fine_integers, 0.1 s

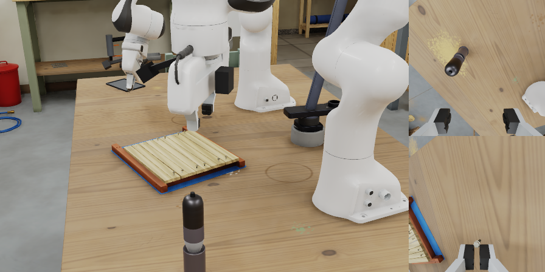R 507 -392 96, 24 45 -86, -18 -85 -49, 6. L 438 542 330, 0 0 -100, -50 -86 0, 60. Camera 587 1299 625, -18 -90 -40, -98 21 -2
50702,-39224,9552,-26148,3167,-2544,593,43814,54234,32964,-30317,8178,7,5961

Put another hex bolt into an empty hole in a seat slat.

50585,-33741,9663,-26531,-1066,-2629,4,43807,54241,32963,-30317,8177,-3,5961
